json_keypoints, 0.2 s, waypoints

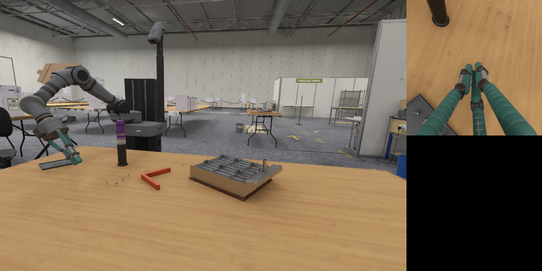R 627 80 811, 0 63 -78, 47 69 55, 9. Base. Camera 1300 749 1086, -96 -18 -19, -19 98 2
{"arm": {"points": [627.2, 4.6, 904.3, 620.2, 69.6, 802.6, 633.8, 89.9, 818.9]}, "base": [0.0, 0.0, 0.000]}

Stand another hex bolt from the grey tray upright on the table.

{"arm": {"points": [633.1, 31.4, 892.6, 628.7, 109.5, 800.5, 639.1, 127.4, 819.4]}}
